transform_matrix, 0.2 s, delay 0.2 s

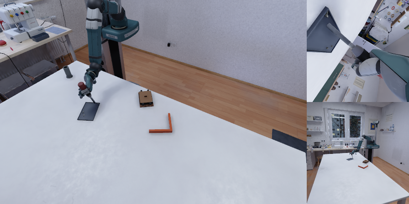R 236 -692 130, -34 -91 -22, 93 -37 9, 0, tips 35 65 102, 20 40 65, 5 40 64. Base. Camera 942 -1101 780, -31 63 -71, 89 46 2
matrix: 0.158 0.927 -0.342 0.236 0.173 -0.367 -0.914 -0.692 -0.972 0.085 -0.218 0.130; gripper: 0.000; thumb: 0.035 0.065 0.102; index: 0.020 0.040 0.065; middle: 0.005 0.040 0.064
base: 0.000 0.000 0.000

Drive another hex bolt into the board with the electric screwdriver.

matrix: 0.312 0.875 -0.370 0.214 0.382 -0.472 -0.795 -0.710 -0.870 0.107 -0.481 0.105; thumb: 0.034 0.066 0.102; index: 0.022 0.049 0.059; middle: 0.006 0.045 0.060
